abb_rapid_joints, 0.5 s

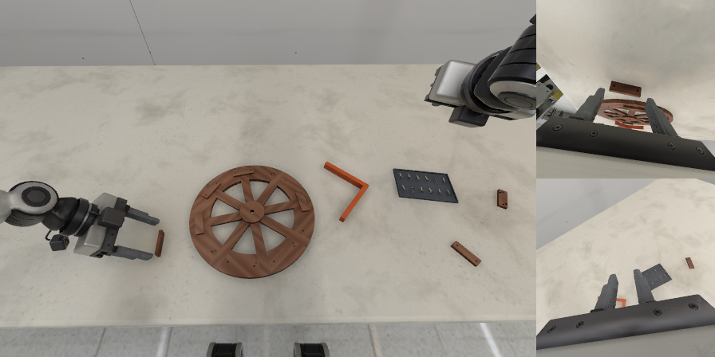R joints 62 66 -59 132 37 -95 79, 466 -311 295, 68 -31 -66, -41 -91 0, 29. L joints 73 75 -117 104 125 -34 -89, 330 264 39, 6 -61 -79, 99 10 0, 71. Torso joints 440. Base. Head 0 53. Camera 114 0 544, 60 0 -80, 0 -100 0
T_ROB_R: MoveAbsJ [62.2,66.3,-59.0,132.0,36.7,-94.8,79.0], vmax, fine, tool0;
T_ROB_R: g_MoveTo 28.5;
T_ROB_L: MoveAbsJ [72.8,75.3,-117.4,104.5,125.0,-33.8,-88.7], vmax, fine, tool0;
T_ROB_L: g_MoveTo 70.8;
Set_torso [439.7];
Set_base [0.0,0.0,0.0];
Set_head [0.1,53.0];

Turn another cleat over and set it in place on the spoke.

T_ROB_L: MoveAbsJ [68.7,73.1,-116.4,101.4,127.8,-31.8,-92.9], vmax, fine, tool0;
Set_base [-0.1,0.0,0.0];
Set_head [0.0,53.0];
